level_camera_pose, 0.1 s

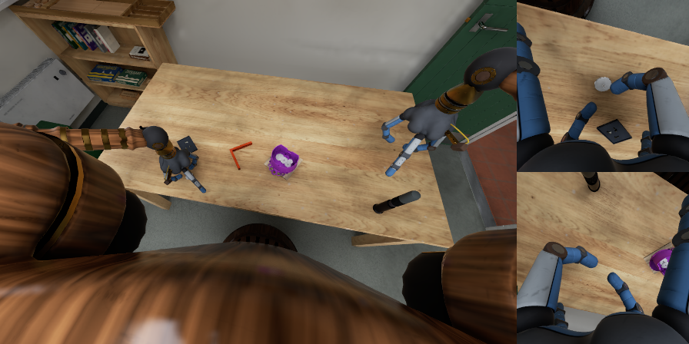R 506 525 360, -1 100 0, -84 -1 54, 32, tips 0 -26 163, 146 0 158, 0 26 163, -146 0 158. L -359 774 364, 0 100 0, -69 0 -72, 42, tips 0 31 162, 145 0 159, 0 -31 162, -146 0 157. Base. Camera 824, 0 90 43, 100 0 0
R626631340499600500416499554032t500500500i500500500m500500500r500500500 L410694341500600500431500428042t500500500i500500500m500500500r500500500 B500500500

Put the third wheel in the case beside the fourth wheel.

R627631340499600500416499554032i499500501 L410695341500600500432500427042i501500499
